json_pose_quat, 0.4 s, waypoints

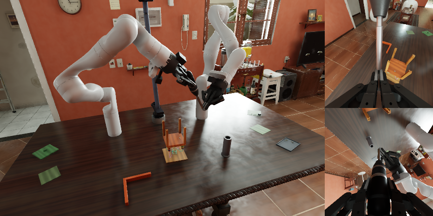R 500 29 453, -7 74 -67, -92 22 33, 36. L 452 138 299, 33 -72 -61, -90 -43 1, 2. Camera 1140 -254 665, -87 22 -43, 27 96 -5
{"right": {"position": [0.500, 0.029, 0.453], "rotation": [0.199, -0.514, 0.754, 0.356], "gripper": 0.036}, "left": {"position": [0.452, 0.138, 0.299], "rotation": [0.240, 0.758, -0.479, 0.373], "gripper": 0.002}}

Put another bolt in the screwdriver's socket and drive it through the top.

{"right": {"position": [0.497, 0.031, 0.456], "rotation": [0.205, -0.559, 0.717, 0.362], "gripper": 0.000}, "left": {"rotation": [0.238, 0.758, -0.481, 0.371], "gripper": 0.000}}
